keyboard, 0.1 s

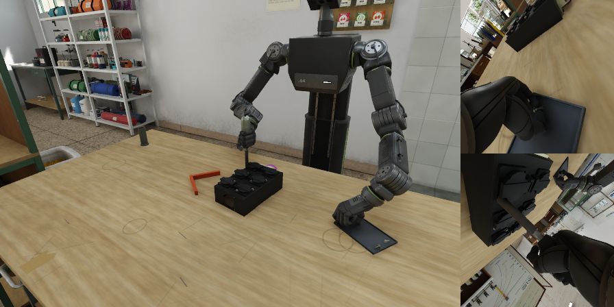R 3 394 923, -77 13 -62, 64 19 -74, 0, tips 30 53 86, 17 30 59, 5 26 62, -7 23 59, -18 23 58. L 336 576 676, -1 100 -3, 98 0 -18, 4, tips 14 -27 90, 15 -51 91, 5 -36 62, -8 -34 56, -18 -33 50. Base. Camera 577, -2 42 91, 100 5 0

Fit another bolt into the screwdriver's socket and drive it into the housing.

L> x1 index 1 1 -1
